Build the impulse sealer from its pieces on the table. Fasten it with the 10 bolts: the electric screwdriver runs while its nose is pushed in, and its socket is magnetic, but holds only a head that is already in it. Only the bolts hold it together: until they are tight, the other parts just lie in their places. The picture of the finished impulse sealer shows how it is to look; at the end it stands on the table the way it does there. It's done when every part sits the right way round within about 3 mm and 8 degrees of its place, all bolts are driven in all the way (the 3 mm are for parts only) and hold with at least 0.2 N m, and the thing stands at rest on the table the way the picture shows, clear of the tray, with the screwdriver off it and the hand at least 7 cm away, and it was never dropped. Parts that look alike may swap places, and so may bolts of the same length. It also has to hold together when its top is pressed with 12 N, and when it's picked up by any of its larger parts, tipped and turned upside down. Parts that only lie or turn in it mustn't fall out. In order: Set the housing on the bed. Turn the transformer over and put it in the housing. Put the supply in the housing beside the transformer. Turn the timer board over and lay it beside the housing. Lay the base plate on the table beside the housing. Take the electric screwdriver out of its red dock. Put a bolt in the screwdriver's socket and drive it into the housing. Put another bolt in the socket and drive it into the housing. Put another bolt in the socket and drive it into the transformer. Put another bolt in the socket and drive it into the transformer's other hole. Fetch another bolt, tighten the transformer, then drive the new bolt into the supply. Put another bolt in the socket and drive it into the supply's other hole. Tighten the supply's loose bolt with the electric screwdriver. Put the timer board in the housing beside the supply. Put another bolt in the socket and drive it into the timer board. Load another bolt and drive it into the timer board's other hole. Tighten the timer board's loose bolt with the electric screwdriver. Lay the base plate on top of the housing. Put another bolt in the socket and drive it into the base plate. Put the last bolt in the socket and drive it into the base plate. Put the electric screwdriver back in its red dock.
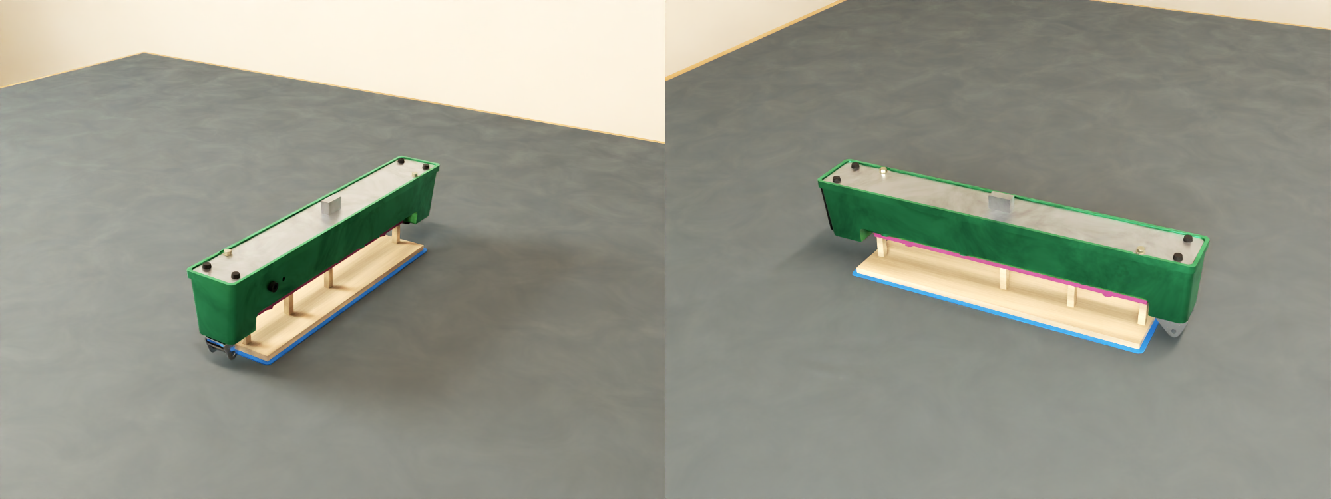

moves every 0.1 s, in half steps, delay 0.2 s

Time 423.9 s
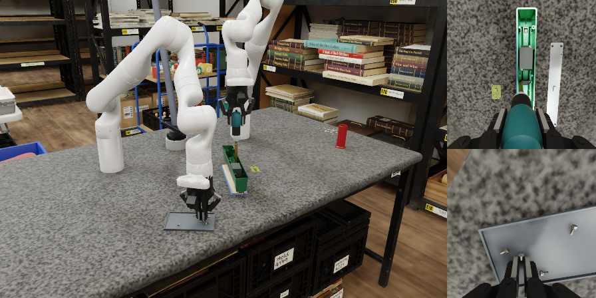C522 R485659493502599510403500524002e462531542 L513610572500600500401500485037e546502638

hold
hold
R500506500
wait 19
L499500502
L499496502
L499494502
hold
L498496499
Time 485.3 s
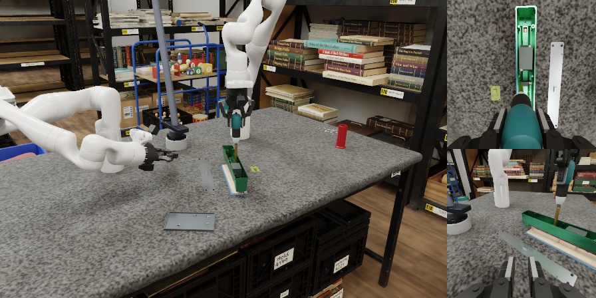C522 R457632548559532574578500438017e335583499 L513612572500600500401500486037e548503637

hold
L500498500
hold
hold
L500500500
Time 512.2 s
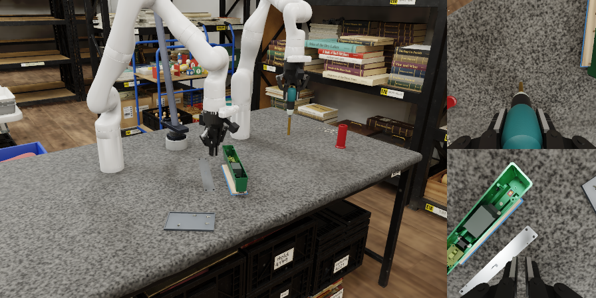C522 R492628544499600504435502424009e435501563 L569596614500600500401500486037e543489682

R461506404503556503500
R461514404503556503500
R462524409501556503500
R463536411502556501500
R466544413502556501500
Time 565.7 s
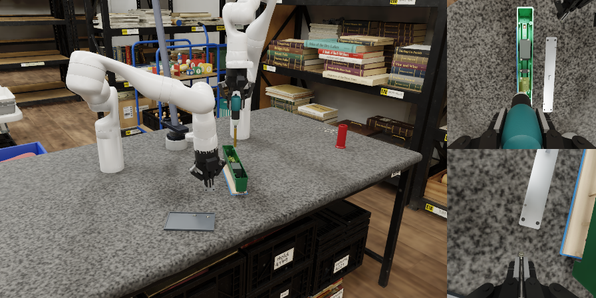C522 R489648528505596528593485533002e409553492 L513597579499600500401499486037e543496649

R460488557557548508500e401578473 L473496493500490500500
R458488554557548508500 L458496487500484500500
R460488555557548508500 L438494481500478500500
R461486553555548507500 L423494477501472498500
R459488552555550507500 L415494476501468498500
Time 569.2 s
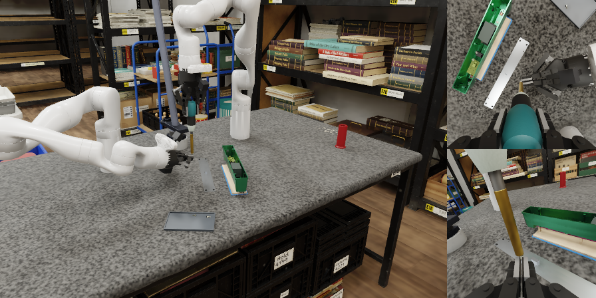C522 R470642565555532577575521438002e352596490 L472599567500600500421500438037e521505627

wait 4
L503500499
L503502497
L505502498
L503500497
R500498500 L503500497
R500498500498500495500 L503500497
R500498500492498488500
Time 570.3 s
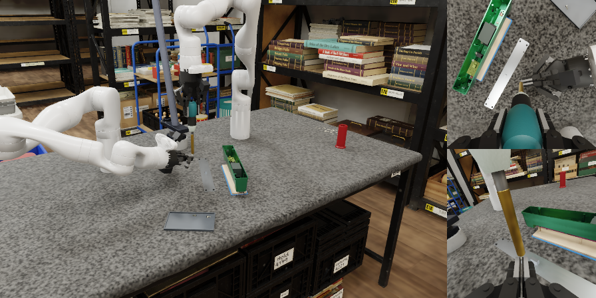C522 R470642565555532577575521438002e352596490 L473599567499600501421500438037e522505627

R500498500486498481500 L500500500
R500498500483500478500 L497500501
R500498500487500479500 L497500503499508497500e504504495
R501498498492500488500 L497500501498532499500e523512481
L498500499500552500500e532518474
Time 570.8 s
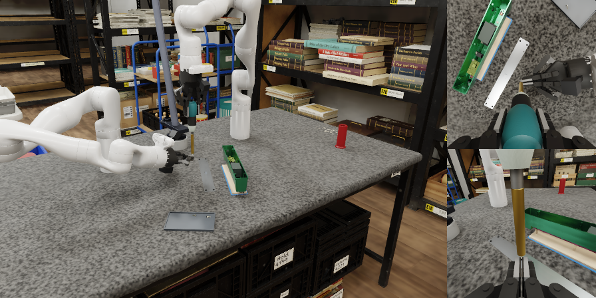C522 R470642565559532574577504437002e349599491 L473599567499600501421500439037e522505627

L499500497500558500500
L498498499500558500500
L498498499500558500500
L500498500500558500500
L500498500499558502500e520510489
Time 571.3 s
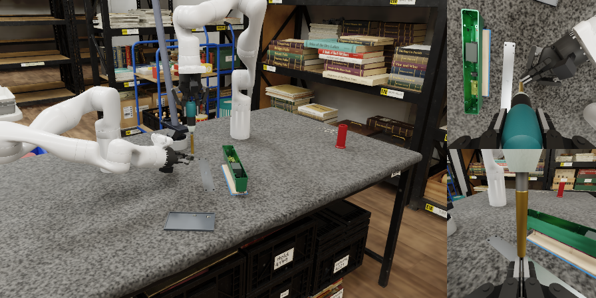C522 R471642565560532573578500437002e347600492 L472599567500600501402500482037e527509622

L499498502500560500500
L499498502500560500500e526524474
L499498502500542500500
L501498498500490500500e495494507
L501498498500442500500e464468535
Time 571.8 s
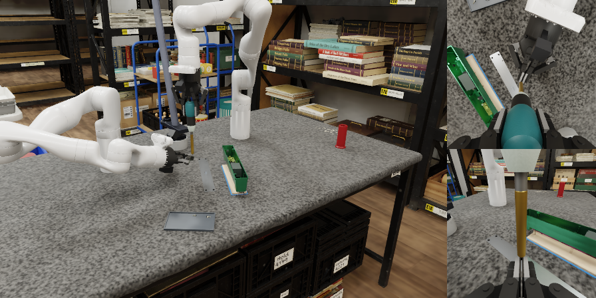C522 R471642565560532574578500437002e347600492 L472599567500600500406500535037e531512618

R500500500 L500498500499422497500e445458551
L500498500497420497500e440460551
L500498500498440499500e452474539
L502498501498470499500
hold
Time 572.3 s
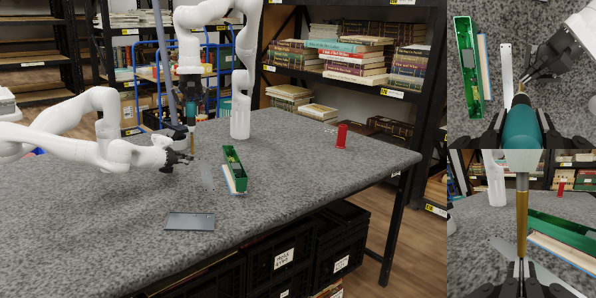C522 R470642565560532573577500437002e347601492 L472599567500600501402500482037e523506625

hold
hold
hold
hold
hold
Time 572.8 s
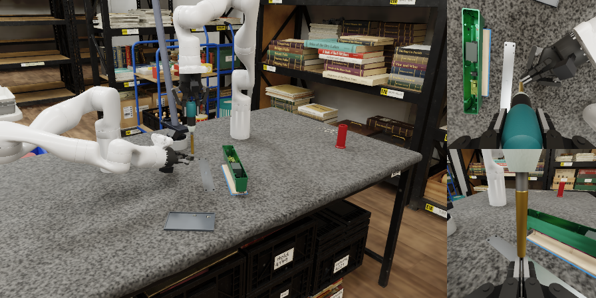C522 R471642565560532573578500437002e347600492 L473599567500600500403500475037e520505628

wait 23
R500500500500500500506
hold
R500500500500500500514
R500500500500500500504
hold
hold
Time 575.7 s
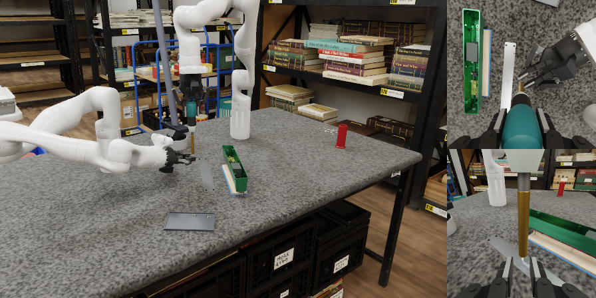C522 R471642565560532574578500437020e347600492 L473599567500600500403500475037e520505628

hold
hold
R500500500500500500507
R497498497
R491494490
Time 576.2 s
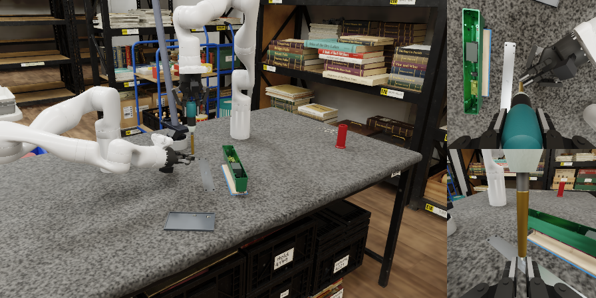C522 R471642565560532573578500437010e347600492 L473599567500600500403500475037e520505628

R479484472 L502492501
R467474459 L506484502
R458468444 L527484518500502500500
R453466440 L554492537500506500500
R458472449 L577498551500508500500
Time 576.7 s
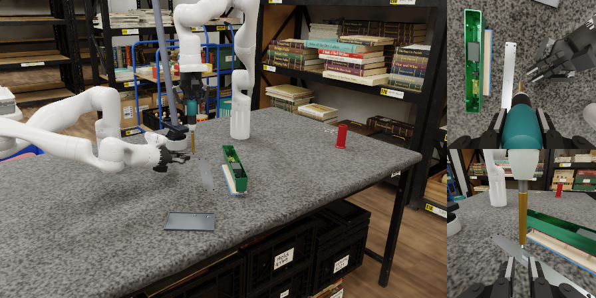C522 R465638558560532573577500437017e342598495 L473597567500600500403500476037e521504628

R470480466 L584500558502508501500
R485490483 L587502561502508501500
R497496492 L588502560502508501500
L574502552500506500500
L561510542501504498500
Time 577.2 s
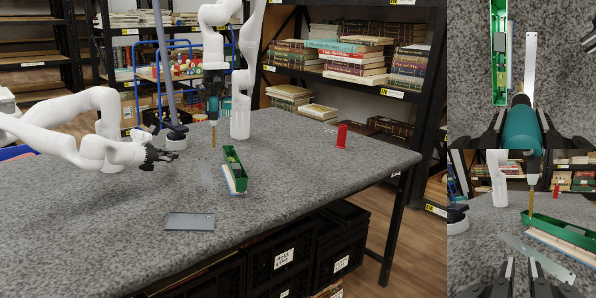C522 R457632548560532573577500437017e332594500 L494598582500600500402500483037e531496645

L535526525
L513542510
L502542501
L498530499500502500500
L498514499
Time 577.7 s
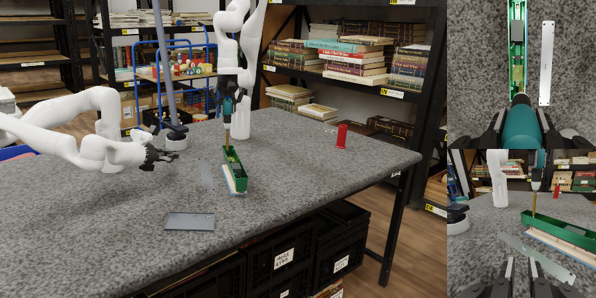C522 R457632548560532573578500437017e333594500 L505605589500600501401500485037e534492655

hold
hold
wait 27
L500500500
L500502500
L498506499
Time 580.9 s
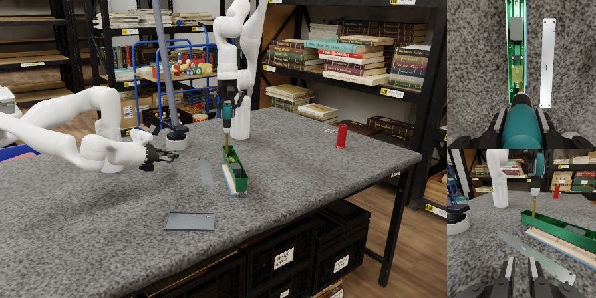C522 R457632548560532573578500437017e333594500 L505608589500600500401500486037e534493653

L498508499
L498508499
L500506500
L500504500
L500502500
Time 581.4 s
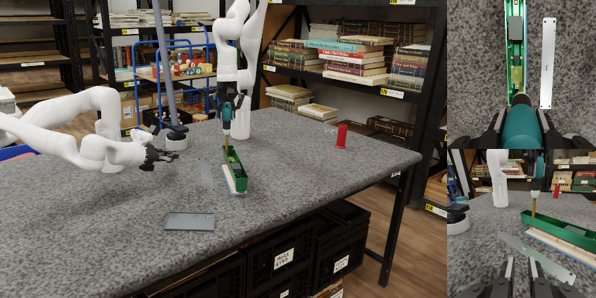C522 R457632548560532573578500437017e333594499 L504610589500600500401500486037e534494652

L500500500
hold
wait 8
L500500500
L500504500
L502506501
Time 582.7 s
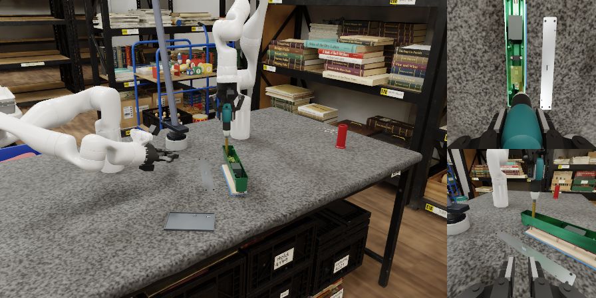C522 R457632548560532573578500437017e333594500 L504611589500600500401500486037e534494651

hold
L503502503
L500502504
hold
L497502503
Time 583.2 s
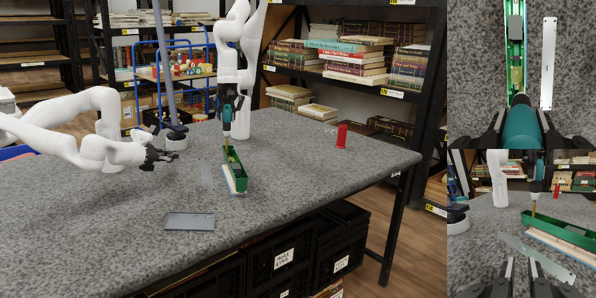C522 R457632548560532573578500437017e333594500 L505611589500600500401500486037e535494651

L496502500
L496502498
L499502497
L500502496
L502502496
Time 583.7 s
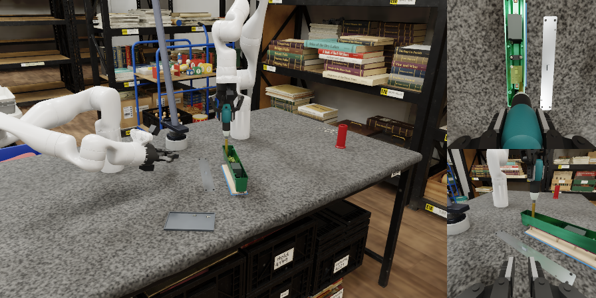C522 R457632548560532573578500437017e333594499 L504611589500600501401500486037e534494651

L503502497
hold
L502502501
L501502503
hold
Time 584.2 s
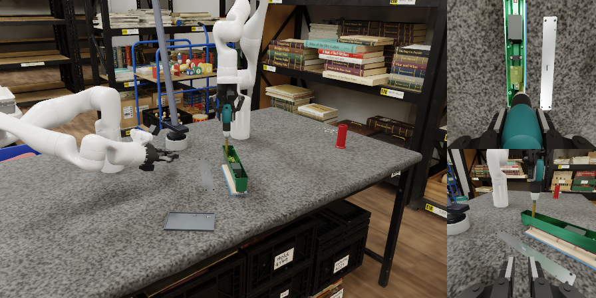C522 R457632548560532573578500437017e333594500 L504611589500600501401500486037e535494651

L500502500
hold
hold
hold
hold
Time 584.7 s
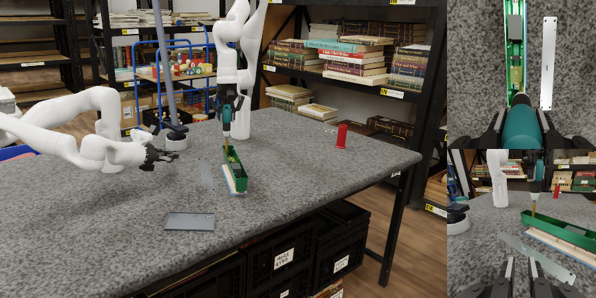C522 R457632548560532573578500437017e333594499 L504611589500600500401500486037e535494651

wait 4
L500504500
L502506501
L502510501
L502512501
L500512500
hold
L502510501
hold
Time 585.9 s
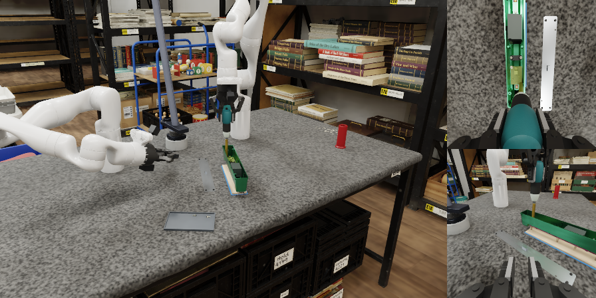C522 R457632548560532573578500437017e333594500 L504612589500600501401500486037e535494650

L502510501
hold
hold
hold
hold
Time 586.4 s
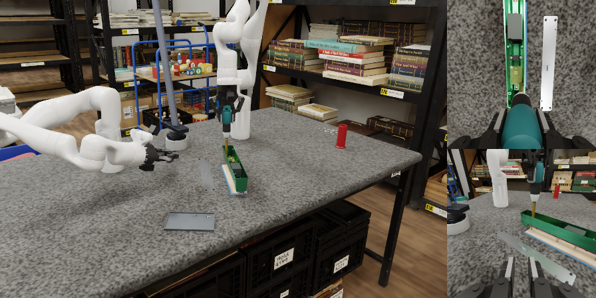C522 R457632548560532573578500437017e333594500 L504612589500600501401500486037e535494650

L502510501
hold
hold
hold
hold
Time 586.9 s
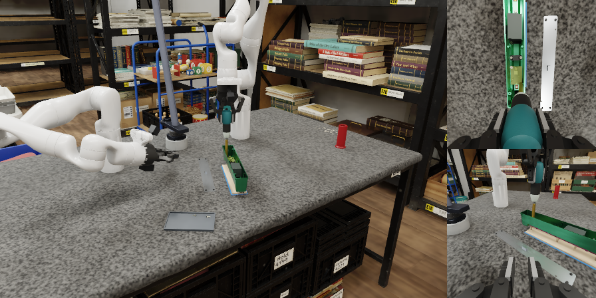C522 R457632548560532573578500437017e333594500 L504613589500600501401500486037e535494650

hold
L502510501
hold
hold
hold
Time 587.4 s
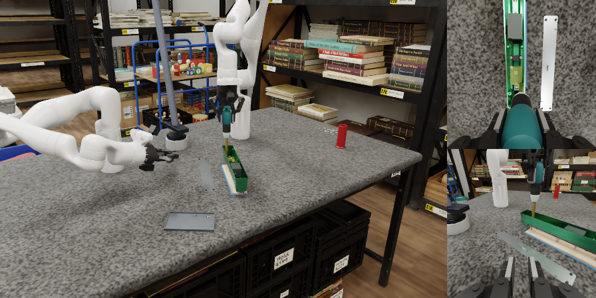C522 R457632548560532573578500437017e333594499 L504613589500600501401500486037e535494650

L502510501
hold
hold
L502510501
hold
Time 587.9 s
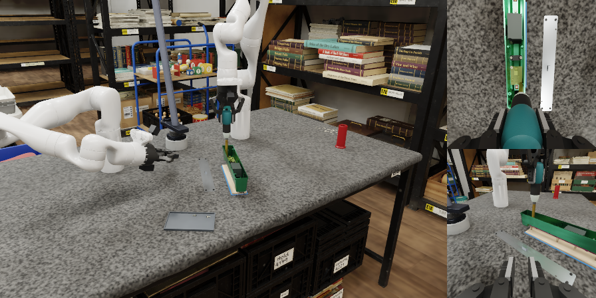C522 R457632548560532573578500437017e333594500 L505613589500600501401500486037e535494650

hold
hold
hold
hold
hold
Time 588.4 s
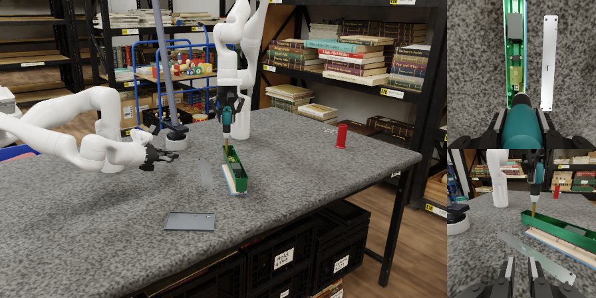C522 R457632548560532573578500437017e333594499 L505613589500600501401500486037e535494650

hold
L500508500
hold
hold
hold
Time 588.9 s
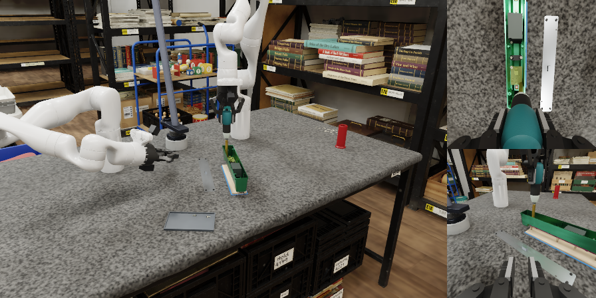C522 R457632548560532573578500437017e333594500 L505613589500600501401500486037e535494650

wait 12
L502488501
L502452501
L507444492
L516460472
L528492462
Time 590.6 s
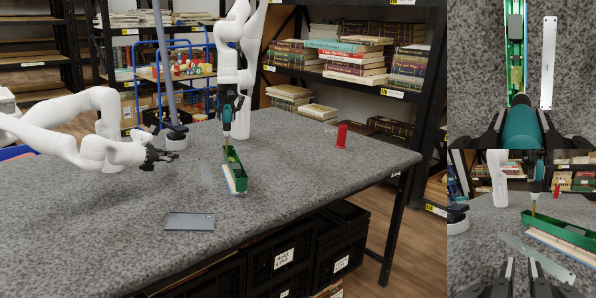C522 R457632548560532573578500437017e333594499 L505610589500600501401500486037e534494652

L533500451e524516462
L528506457
L517518474
L506522491
L501518498
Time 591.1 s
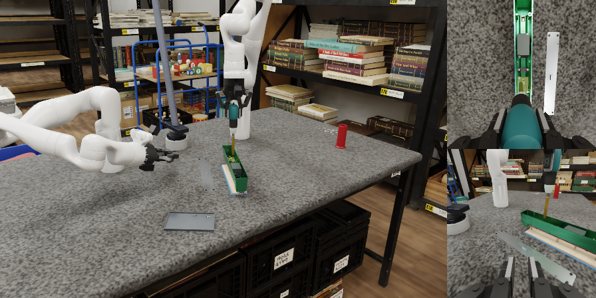C522 R457632548560532573578500437017e333594499 L511606580500600501401500486037e538496647

L500514500
L500508500
L500502500
hold
hold
